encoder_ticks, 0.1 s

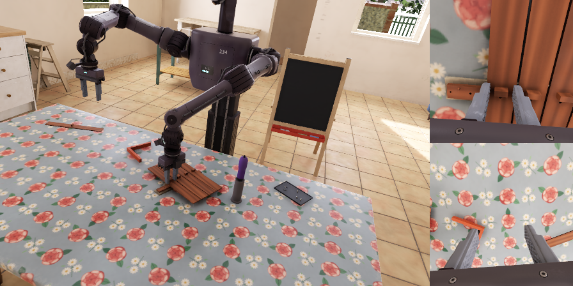R joints 141 65 -141 97 -84 18 -66, 454 -430 307, 0 0 -100, -1 -100 0, 62. L joints 88 -4 -131 72 -50 10 -121, 470 -20 32, 0 1 -100, -93 37 0, 31. Torso joints 774. Base. Camera 1414 464 781, -84 -28 -46, -37 92 12
3648,2791,440,3146,1089,2257,1292,62,3055,1997,557,2869,1479,2162,670,31,774,0,0,2048

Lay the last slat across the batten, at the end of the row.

3646,2792,438,3141,1089,2257,1286,65,3058,1998,558,2872,1477,2164,670,31,774,0,0,2048
